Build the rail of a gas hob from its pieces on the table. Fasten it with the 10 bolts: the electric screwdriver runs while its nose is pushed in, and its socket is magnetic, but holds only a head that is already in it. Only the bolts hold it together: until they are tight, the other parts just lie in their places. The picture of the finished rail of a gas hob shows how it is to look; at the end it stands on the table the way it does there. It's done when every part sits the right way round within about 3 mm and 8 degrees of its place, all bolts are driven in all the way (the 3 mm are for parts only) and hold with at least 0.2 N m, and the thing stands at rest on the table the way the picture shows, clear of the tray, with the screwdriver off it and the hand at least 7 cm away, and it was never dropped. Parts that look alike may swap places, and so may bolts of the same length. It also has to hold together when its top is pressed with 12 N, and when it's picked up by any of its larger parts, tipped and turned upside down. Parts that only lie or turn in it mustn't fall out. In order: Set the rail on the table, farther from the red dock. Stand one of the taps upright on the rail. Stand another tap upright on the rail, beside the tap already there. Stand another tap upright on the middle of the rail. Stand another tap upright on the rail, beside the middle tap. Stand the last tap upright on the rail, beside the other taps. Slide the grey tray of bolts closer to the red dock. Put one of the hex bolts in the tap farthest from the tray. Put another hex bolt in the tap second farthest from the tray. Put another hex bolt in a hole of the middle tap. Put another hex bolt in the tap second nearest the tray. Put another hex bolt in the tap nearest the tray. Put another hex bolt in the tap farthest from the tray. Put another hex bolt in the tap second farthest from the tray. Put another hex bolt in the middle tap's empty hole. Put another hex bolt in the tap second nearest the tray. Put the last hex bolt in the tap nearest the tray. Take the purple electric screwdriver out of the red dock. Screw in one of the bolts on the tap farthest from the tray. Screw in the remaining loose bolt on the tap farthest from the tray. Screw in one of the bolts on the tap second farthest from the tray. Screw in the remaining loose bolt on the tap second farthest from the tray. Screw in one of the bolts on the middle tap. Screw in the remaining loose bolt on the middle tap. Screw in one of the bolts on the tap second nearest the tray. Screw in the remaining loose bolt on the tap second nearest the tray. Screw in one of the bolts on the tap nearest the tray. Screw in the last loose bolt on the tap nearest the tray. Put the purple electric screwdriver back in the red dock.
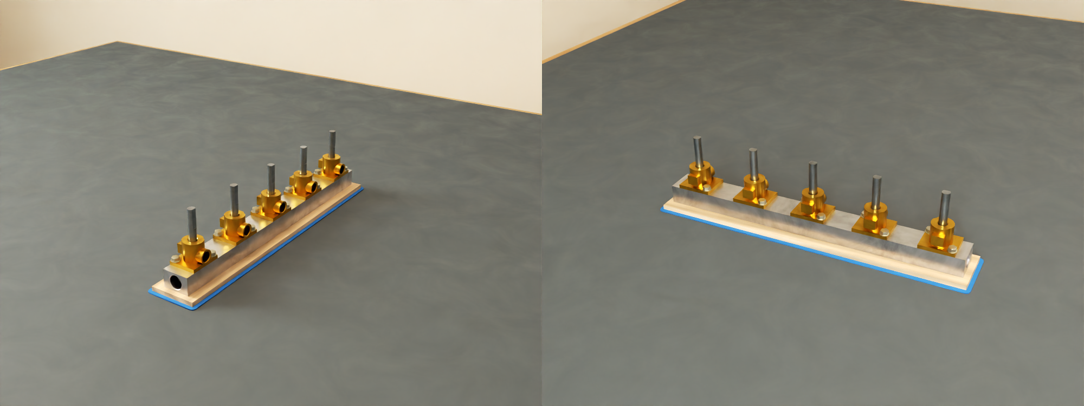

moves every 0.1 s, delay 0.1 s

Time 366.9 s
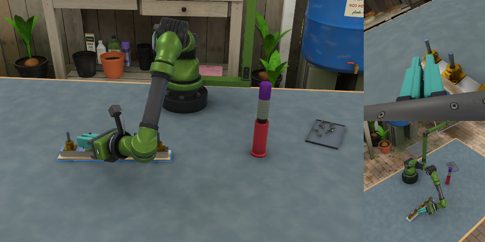C530 R427649483420524556558508581008e491582505

R485509515
R491509511501501499500
R495508507501501499500
R498506504
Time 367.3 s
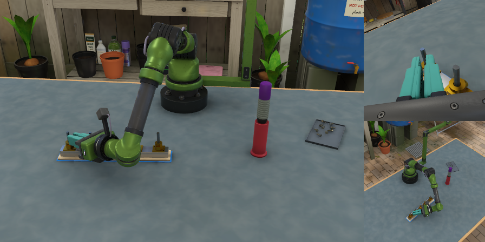C530 R420652490424521561563505577008e487585505

R499505502
hold
hold
hold
